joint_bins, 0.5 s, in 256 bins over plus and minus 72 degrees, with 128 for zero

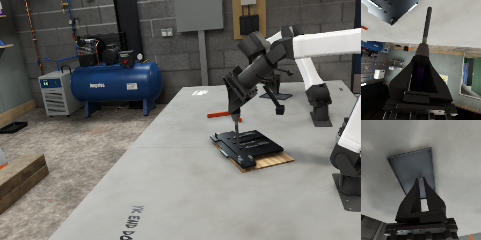R joints -61 39 73 69 90 -31, 233 -656 30, -1 1 -100, 49 87 0, 13. L joints 23 -18 114 34 90 0, 382 166 204, 72 -30 -63, 38 92 0, 30. Camera 276 1222 540, 25 -91 -32, -97 -23 -10

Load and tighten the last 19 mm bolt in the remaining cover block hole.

128 128 129 126 128 128 43 128 128 128 128 128 128 65
